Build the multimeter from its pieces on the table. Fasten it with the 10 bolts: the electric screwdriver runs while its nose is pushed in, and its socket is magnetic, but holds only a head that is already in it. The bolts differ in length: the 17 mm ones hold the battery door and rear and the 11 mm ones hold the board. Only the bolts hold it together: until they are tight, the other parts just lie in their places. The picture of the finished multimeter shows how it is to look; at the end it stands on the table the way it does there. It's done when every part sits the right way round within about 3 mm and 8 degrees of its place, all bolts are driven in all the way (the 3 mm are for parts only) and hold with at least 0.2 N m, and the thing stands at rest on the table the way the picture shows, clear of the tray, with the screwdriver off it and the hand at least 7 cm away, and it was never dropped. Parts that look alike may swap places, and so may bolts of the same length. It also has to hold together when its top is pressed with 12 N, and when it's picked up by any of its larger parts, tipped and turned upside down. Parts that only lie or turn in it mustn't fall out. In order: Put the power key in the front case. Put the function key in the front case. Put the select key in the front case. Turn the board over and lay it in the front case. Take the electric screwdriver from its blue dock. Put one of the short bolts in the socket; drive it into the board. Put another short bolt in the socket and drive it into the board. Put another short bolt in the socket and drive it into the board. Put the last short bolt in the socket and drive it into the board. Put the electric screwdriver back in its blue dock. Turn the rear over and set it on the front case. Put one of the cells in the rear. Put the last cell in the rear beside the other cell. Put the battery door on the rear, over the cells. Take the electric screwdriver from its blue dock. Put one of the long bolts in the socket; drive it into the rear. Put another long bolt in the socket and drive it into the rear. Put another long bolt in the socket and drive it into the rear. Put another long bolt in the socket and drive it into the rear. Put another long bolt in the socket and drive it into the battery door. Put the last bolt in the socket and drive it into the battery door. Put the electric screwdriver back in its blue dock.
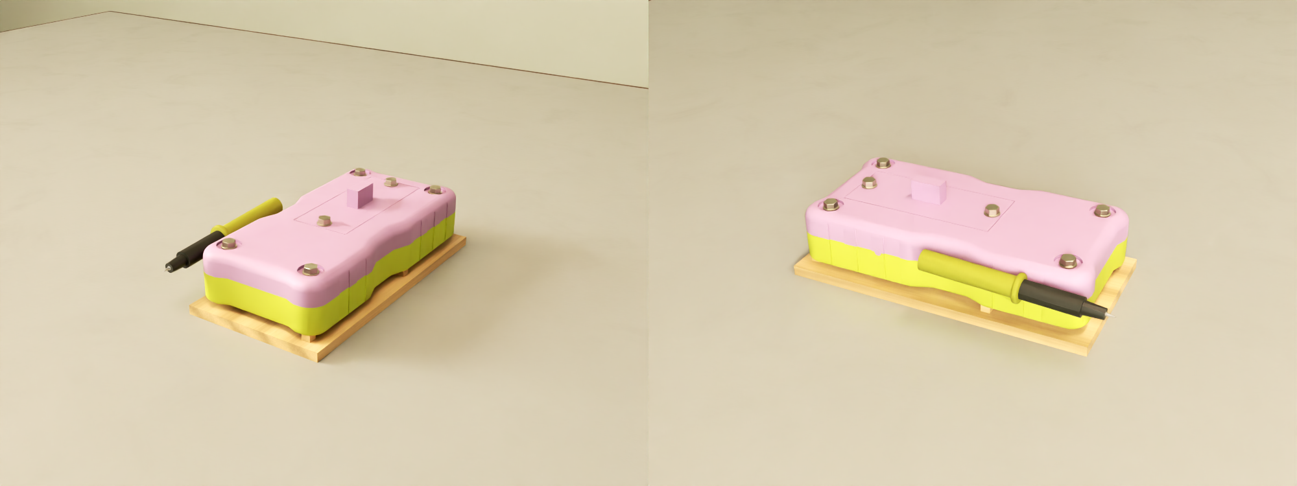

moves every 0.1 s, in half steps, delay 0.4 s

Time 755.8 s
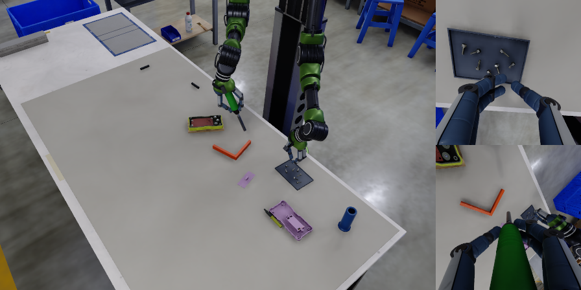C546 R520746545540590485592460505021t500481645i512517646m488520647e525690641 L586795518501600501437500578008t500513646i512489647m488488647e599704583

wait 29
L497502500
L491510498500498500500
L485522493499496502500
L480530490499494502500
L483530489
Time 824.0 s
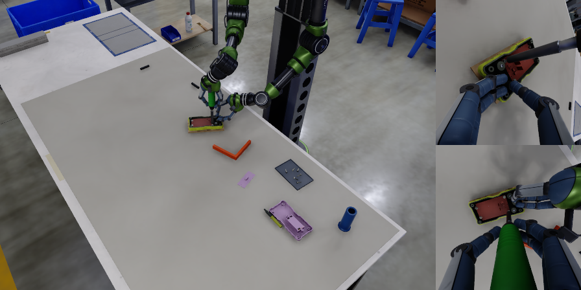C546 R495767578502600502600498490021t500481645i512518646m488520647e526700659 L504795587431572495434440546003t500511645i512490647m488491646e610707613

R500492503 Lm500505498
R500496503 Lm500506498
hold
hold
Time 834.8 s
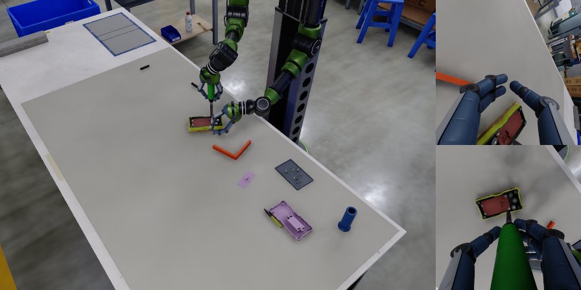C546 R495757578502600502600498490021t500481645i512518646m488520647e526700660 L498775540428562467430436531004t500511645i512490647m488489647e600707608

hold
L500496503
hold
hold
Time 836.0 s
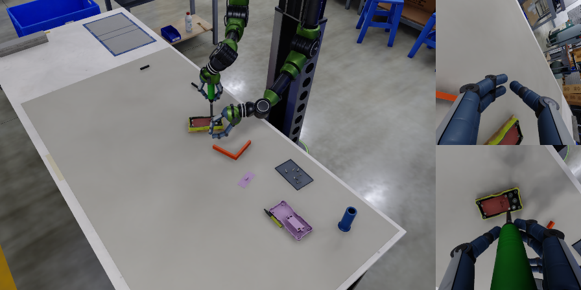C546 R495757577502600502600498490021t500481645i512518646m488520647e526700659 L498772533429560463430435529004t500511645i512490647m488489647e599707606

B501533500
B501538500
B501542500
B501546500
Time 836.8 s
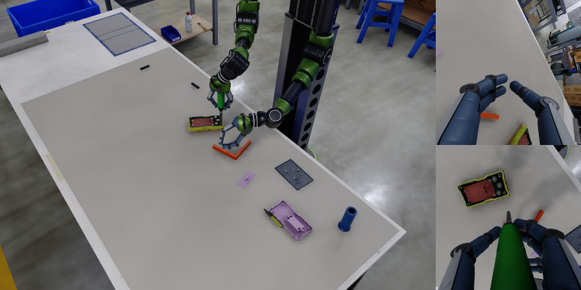C546 R508757559502600502600498490021t500481645i512518646m488520647e542700638 L512772515429560463430435529004t500511645i512490647m488489647e614707585

B501563501
B501566501
B502568500
B502569500
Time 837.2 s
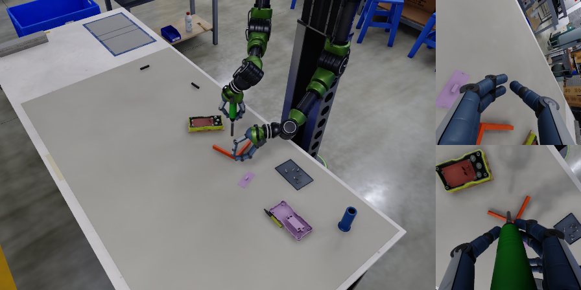C546 R522756540502600502600498490021t500481645i512518646m488520647e556700619 L525772496429560463430435529004t500511645i512490647m488489647e628707566

B502570500
B501571500
B501571500
B501570500
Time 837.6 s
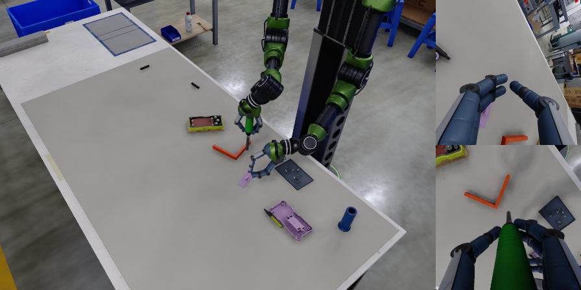C546 R538756518502600502600498490021t500481645i512518646m488520647e572700597 L542772474429560463430435529004t500511645i512490647m488489647e644707544

B502569500
B502568500
B501566500
B501564500
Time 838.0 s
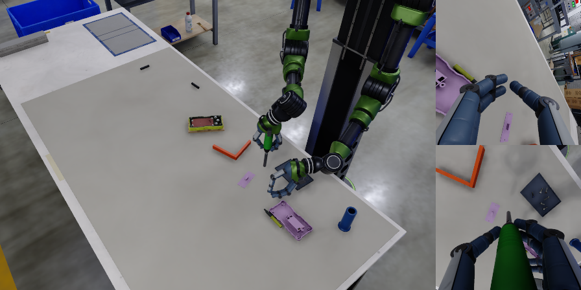C546 R556757494502600503600498490021t500481645i512518646m488520647e589700573 L559772450429560463430435529004t500511645i512490647m488489647e662707520

B501561500
B502558500
B501555500
B501551501
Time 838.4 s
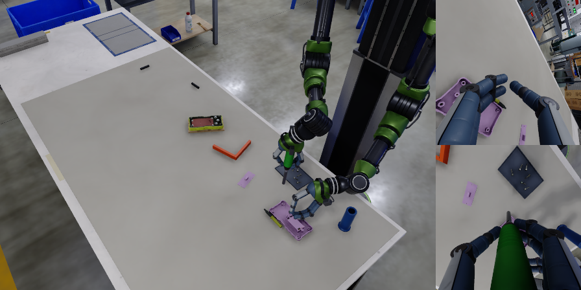C546 R572757472502600503600498490021t500481645i512518646m488520647e606700551 L576772428429560463430435529004t500511645i512490647m488489647e678707498

B501547501
B501542500
B501538500
B501532500
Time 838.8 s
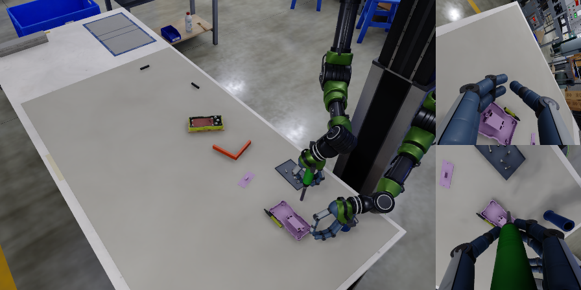C546 R587757452502600503600498490021t500481645i512518646m488520647e619700533 L590772409429560463430435529004t500511645i512490647m488489647e692707479

B501527500
B500522500
Ri500495498 B500517500
B500511500
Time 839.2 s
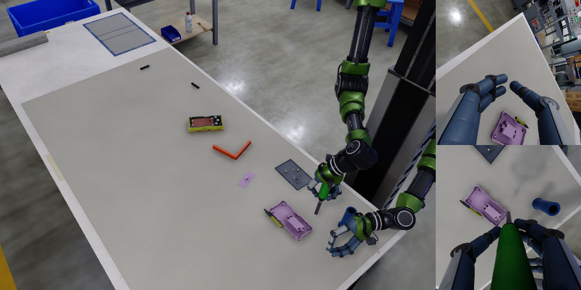C546 R597757438502600503600498491021t500481645i512518646m488520647e629700520 L600772395429560463430435529004t500511645i512490647m488489647e701707466

Rm500489497 B500506500
hold
hold
hold
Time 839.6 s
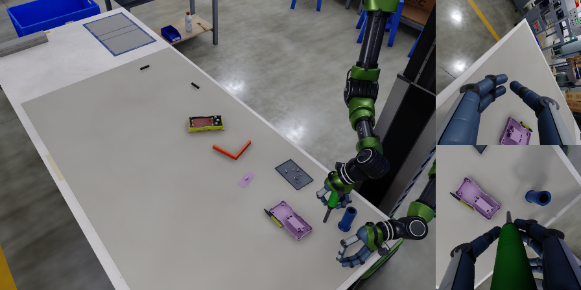C546 R602757432502600503600498491021t500481645i512518646m488520647e633700514 L605772388429560463430435529004t500511645i512490647m488489647e706707461

hold
hold
hold
hold
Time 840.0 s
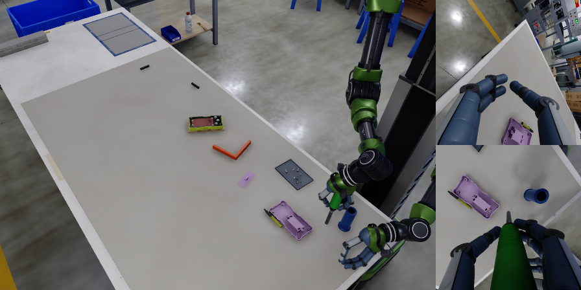C546 R602757431502600502600498491021t500481645i512517646m488520647e633700513 L606772387429560463430435529004t500511645i512490647m488489647e706707460

hold
hold
hold
hold
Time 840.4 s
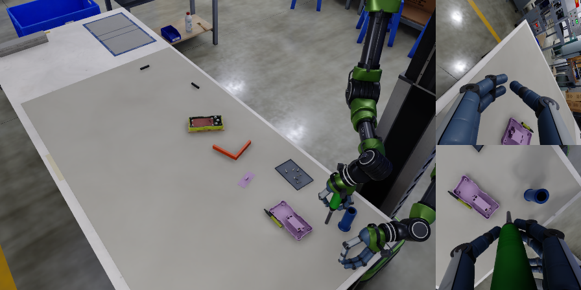C546 R602757431502600503600498491021t500481645i512517646m488520647e633700513 L606772387429560463430435529004t500511645i512490647m488489647e706707460

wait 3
R511490506500498500500
R521482512500494500500
R541470519497490500500
R559458528497486500500
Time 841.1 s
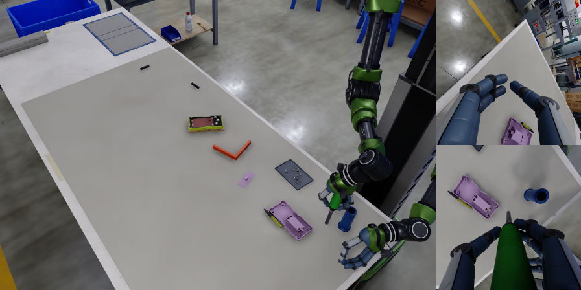C546 R602757431502600502600498491021t500481645i512517646m488520647e633700513 L606772387429560463430435529004t500511645i512490647m488489647e706707460

R575446534497482500500
R584440535498478499500
R581446530498480499500
R570458524498482499500
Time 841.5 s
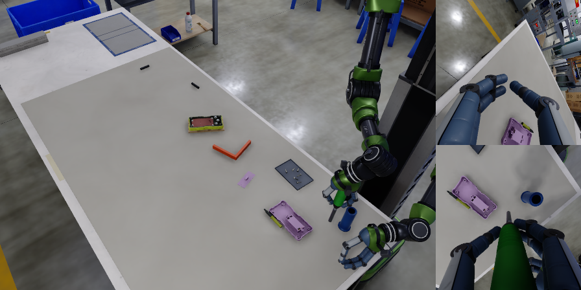C546 R608752433501600502600499495021t500481645i512517646m488520647e636702517 L606772387429560463430435529004t500511645i512490647m488489647e706707460

R550476517498488499500
R531490512500492500500
R515498507
hold
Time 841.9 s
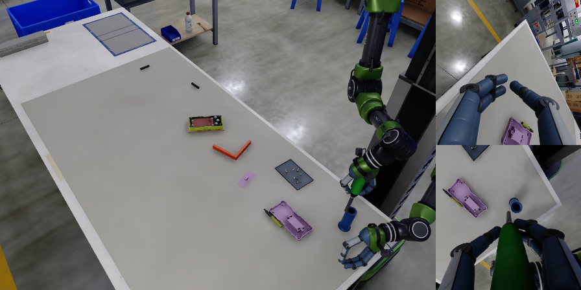C546 R622743439501600500600499508021t500481645i512518646m488520647e639704524 L606772387429560463430435529004t500511645i512490647m488489647e706707460

hold
hold
hold
hold
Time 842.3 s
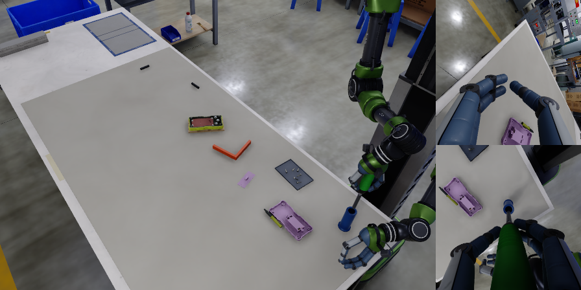C546 R626743440501600501599499511021t500481645i512518646m488520647e640704526 L606772387429560463430435529004t500511645i512490647m488489647e706707460

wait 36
Rm500488496
hold
hold
R499504504
R499512507498500499500
R500528510
R500542513
R501556511
R503566510
R502572507i500496499
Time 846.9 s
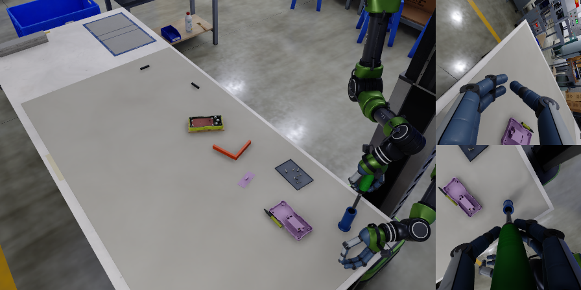C546 R626744440502600500599498511021t500481645i512518646m488520647e640705527 L606772387429560463430435529004t500511645i512490647m488489647e706707460

R500576503
R498576503
R495572503
R496560505
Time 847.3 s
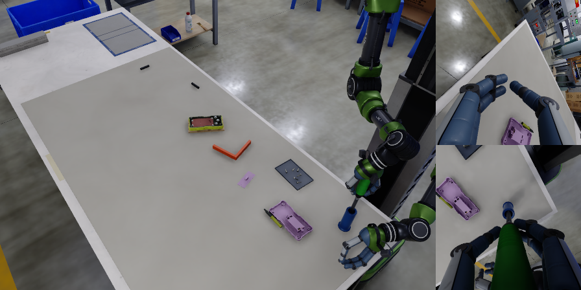C546 R626754441502600500599498511021t500481645i512518646m488520647e640705529 L606772387429560463430435529004t500511645i512490647m488489647e706707460

R498546503
R499526502
hold
R502500501
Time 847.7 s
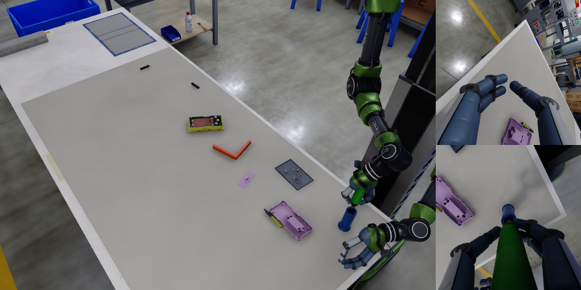C546 R625768441502600500599498511021t500481645i512518646m488520647e640705529 L606772387429560463430435529004t500511645i512490647m488489647e706707460

hold
hold
hold
hold
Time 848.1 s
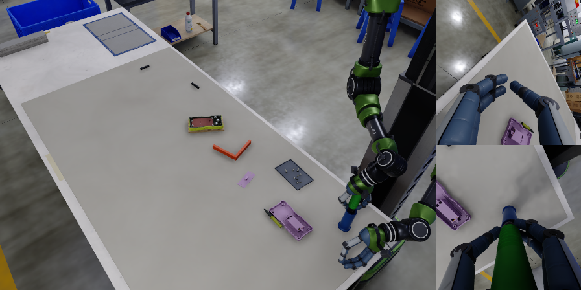C546 R625773441502600500599498511021t500481645i512518646m488520647e640705529 L606772387429560463430435529004t500511645i512490647m488489647e706707460

R500500503
R500502503
R502504504
R500498503i500495498
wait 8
R498498499
R500498497
R501498496
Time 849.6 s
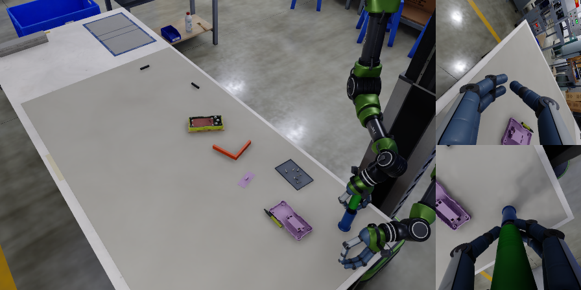C546 R625773441502600500599498511021t500481645i512517646m488520647e640705529 L606772387429560463430435529004t500511645i512490647m488489647e706707460

R507500498
R509500502
R509498507
R506496512
R500498513
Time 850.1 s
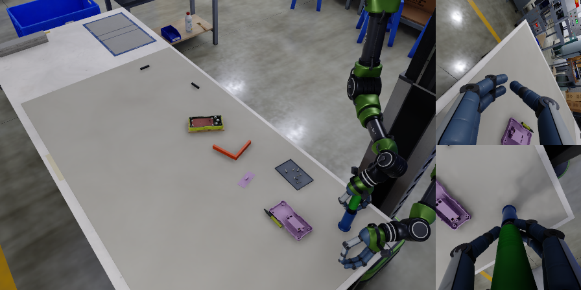C546 R625773441502600500599498511021t500481645i512517646m488520647e640705528 L606772387429560463430435529004t500511645i512490647m488489647e706707460

R495500513i500496499
R491502511m500489497
R490502510
R491502505
